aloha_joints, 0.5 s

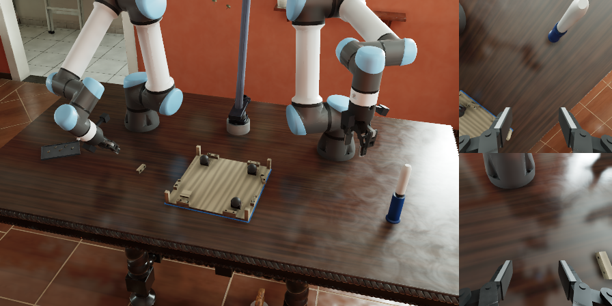R joints -21 8 123 94 95 -6, 370 -417 73, -60 14 -79, 24 97 0, 62. L joints -26 -13 109 96 90 -76, 469 469 296, -1 0 -100, 77 64 -1, 63. Camera 1724 401 1075, -80 -20 -56, -25 97 1
[-0.450, -0.234, 1.908, 1.673, 1.574, -1.326, 0.73, -0.366, 0.147, 2.148, 1.637, 1.651, -0.096, 0.73]

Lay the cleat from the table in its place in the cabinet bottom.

[-0.451, -0.234, 1.908, 1.672, 1.573, -1.327, 0.73, -0.162, 0.229, 2.085, 1.587, 1.764, -0.213, 0.73]
